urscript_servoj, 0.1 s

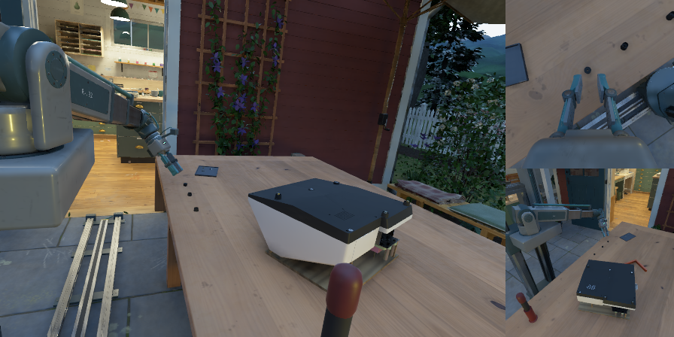R joints -72 76 114 116 -40 -88 -71, 383 558 821, 57 -34 -75, -51 -86 0, 26. Torso joints 668. Base. Camera 261 -583 1163, 35 90 -26, 94 -33 10
servoj([-1.2604, 1.3274, 0.114, 0.116, -0.6993, -1.5350, -1.2401])
rq_move(185)
set_torso([0.668])
set_base([0.000, 0.000, 0.0000])

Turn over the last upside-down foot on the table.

servoj([-1.2789, 1.3079, 0.117, 0.119, -0.7535, -1.5321, -1.2293])
